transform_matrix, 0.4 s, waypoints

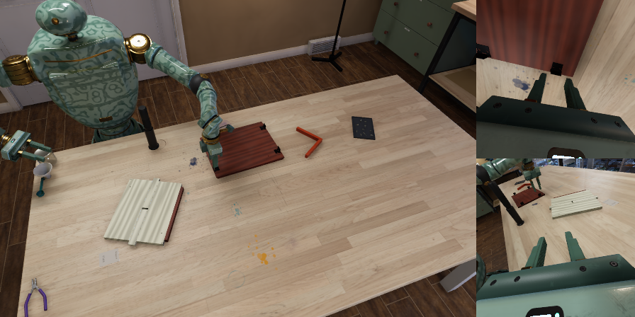R 455 -201 166, 39 84 -38, 91 -42 0, 38. L 614 407 67, 0 -1 -100, 100 5 0, 36. Base. Camera 1460 238 1030, -64 21 -74, 32 95 -1
right matrix: 0.162 0.907 0.389 0.455 0.346 -0.422 0.838 -0.201 0.924 -0.001 -0.382 0.166; gripper: 0.038
left matrix: -0.046 0.999 -0.003 0.614 0.999 0.046 -0.013 0.407 -0.013 -0.004 -1.000 0.067; gripper: 0.036
base: 0.000 0.000 0.000

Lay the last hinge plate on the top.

right matrix: 0.163 0.906 0.390 0.455 0.346 -0.423 0.837 -0.201 0.924 -0.002 -0.382 0.166
left matrix: -0.047 0.999 -0.008 0.613 0.999 0.047 -0.008 0.406 -0.008 -0.008 -1.000 0.073
